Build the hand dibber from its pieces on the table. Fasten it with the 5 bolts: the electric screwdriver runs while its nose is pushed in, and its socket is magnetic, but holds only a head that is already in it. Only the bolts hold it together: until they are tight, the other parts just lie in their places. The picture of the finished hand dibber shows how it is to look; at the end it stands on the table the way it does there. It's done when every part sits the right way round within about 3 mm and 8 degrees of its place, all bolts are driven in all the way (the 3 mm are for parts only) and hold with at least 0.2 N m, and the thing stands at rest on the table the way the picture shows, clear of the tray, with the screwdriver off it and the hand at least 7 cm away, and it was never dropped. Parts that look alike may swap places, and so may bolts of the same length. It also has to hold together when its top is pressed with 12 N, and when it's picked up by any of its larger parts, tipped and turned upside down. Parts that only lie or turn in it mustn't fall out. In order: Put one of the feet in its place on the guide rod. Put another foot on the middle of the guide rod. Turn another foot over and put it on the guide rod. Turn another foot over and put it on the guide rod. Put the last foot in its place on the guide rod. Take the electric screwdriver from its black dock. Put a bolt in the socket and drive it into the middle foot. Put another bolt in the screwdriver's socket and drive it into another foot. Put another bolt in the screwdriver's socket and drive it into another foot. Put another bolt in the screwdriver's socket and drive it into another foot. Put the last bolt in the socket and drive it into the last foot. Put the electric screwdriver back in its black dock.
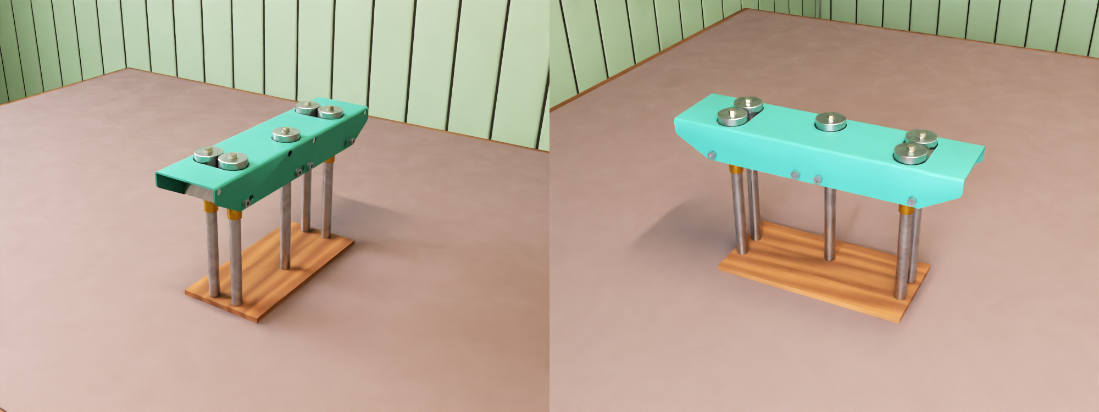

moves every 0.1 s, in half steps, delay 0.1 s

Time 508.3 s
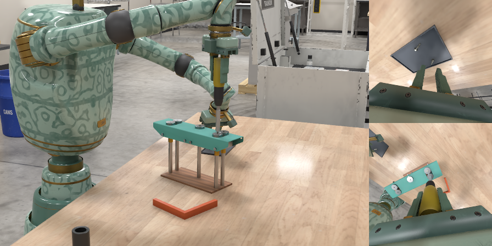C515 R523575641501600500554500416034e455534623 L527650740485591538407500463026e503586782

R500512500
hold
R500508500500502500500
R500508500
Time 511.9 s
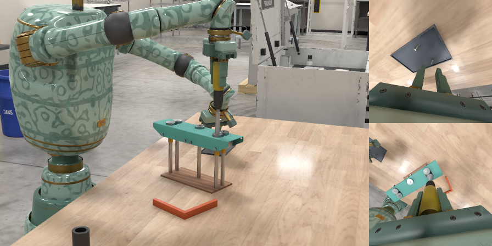C515 R523577641501600500546500411034e455535622 L526650741485591538407500463026e503586782

R500512500498502501500
hold
R500510500500502500500
R499512498
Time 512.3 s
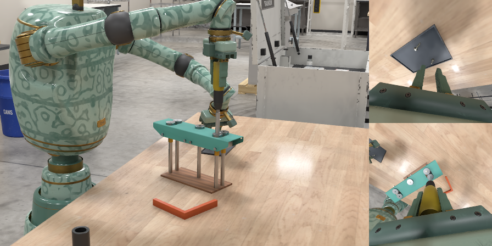C515 R523577641501600500545499411034e455535622 L526650741485592538407500463026e503586782

R500512500500502500500
hold
R500498500500500500500
hold
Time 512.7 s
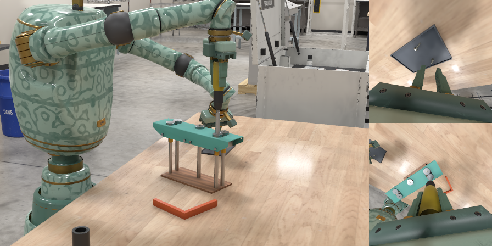C515 R522577641501600500544499410034e455535622 L526650741485592538407500463026e503586782

hold
R500504500
hold
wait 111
L500500500500500500484
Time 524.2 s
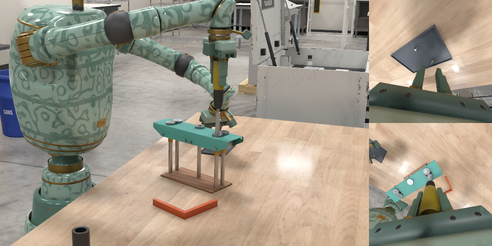C515 R522577641501600500545500411034e455535622 L527650741485591538407500463026e503586782

R500502500 L498502501
R500500500 L498506501500498500500
R500494500 L495516504
R500486500 L494526507500498500500
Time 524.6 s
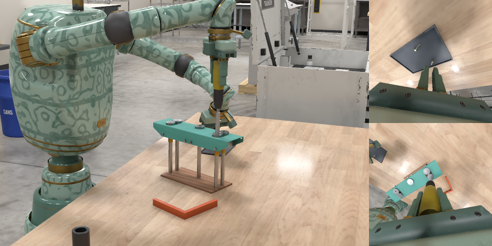C515 R523576641501600500545500411034e455535622 L526651741485591538407500462010e503586782

R500478500 L495526509
R498474501 L494518507
R498482501 L494514507
R500488500 L496514506
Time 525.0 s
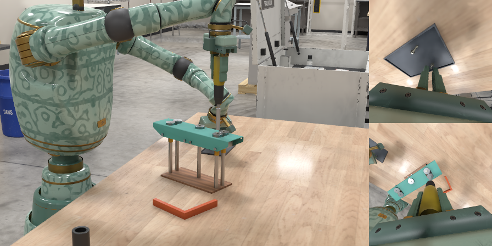C515 R523573641501600500545499411034e455533623 L525656742485591538408500462010e502589783

L500510504
L499504503
L498502501
hold
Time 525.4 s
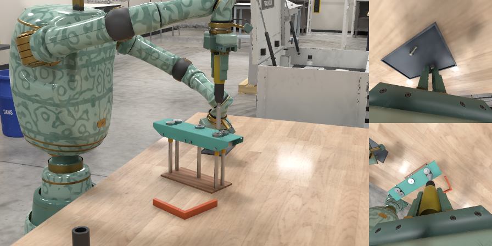C515 R523572641501600500545499411034e455532624 L525658743485591538408500462010e501590783

R498498501
L498500501500500500490
hold
hold
hold
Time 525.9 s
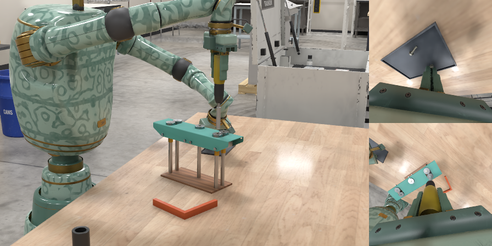C515 R523572641501600500545499411034e455532624 L525658743485591538408500462003e501590783

hold
hold
hold
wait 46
R494496502502502499500 L498498501
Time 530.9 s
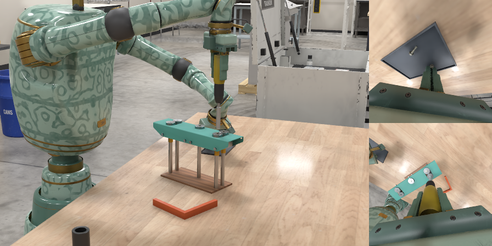C515 R523572641501600500545499411034e455532624 L525658743485591538408500462003e501590783

R489496504506504498500 L498494501
R471492509515512494500 L497480499
R450488515527520492500 L495464493498502501500
R432484518539528491500 L490452480494506502500
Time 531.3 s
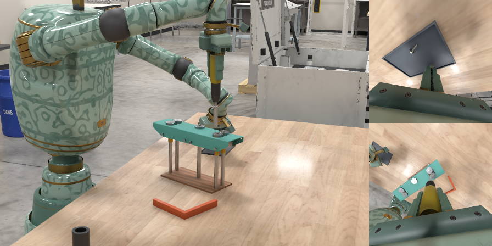C515 R519572643505600507539505408034e452532618 L525655743485592537407500462003e501589784

R420484521548534492500 L481444469489510504500
R415482525552536495500 L472438451483516505500
R414480527553534498500 L467436438478522504500
R415478529554532500500 L465438432476524505500
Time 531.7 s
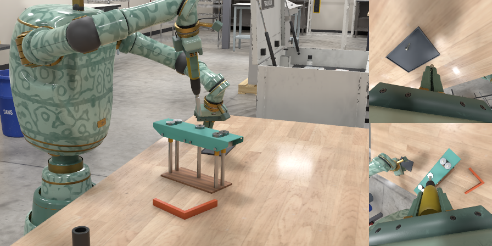C515 R502569648517591538517536408034e434537598 L521643734486595529404495472003e504583785

R418480528552528501500 L465438432474524506500e507490484
R436486523542520503500 L464436430475526503500
R456492519529514504500 L463434428475526501500
R477498513516508502500 L463434428475526501500
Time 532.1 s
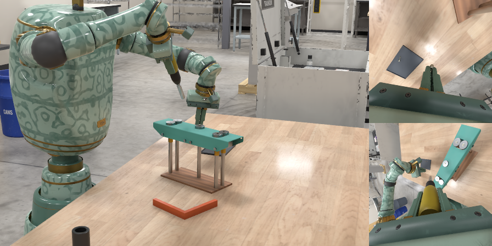C515 R487566653526574562500564423034e415545586 L513629719488598514401489492003e505580782

R492500507507504502500 L463434428475526501500
L463434428476526499500e505494464
L466436430475526497500
R500498500502500499500 L467438431474526495500
